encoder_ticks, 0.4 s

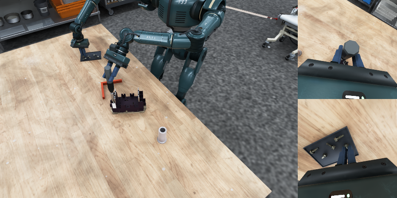R joints 94 70 -129 75 -78 57 -36, 422 -533 776, 0 0 -100, 59 -81 -1, 5. L joints 91 10 -89 72 49 -71 68, 667 7 1023, 72 -2 -69, -1 -100 1, 29. Torso joints 374. Base. Camera 1113 580 1654, -53 -40 -75, -60 80 0
3115,2848,585,2897,1163,2696,1638,5,3088,2166,1037,2870,2604,1241,2824,29,374,0,0,2048

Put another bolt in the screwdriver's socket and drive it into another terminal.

3116,2848,585,2897,1163,2696,1639,0,3084,2165,1035,2868,2605,1240,2821,0,374,0,0,2048
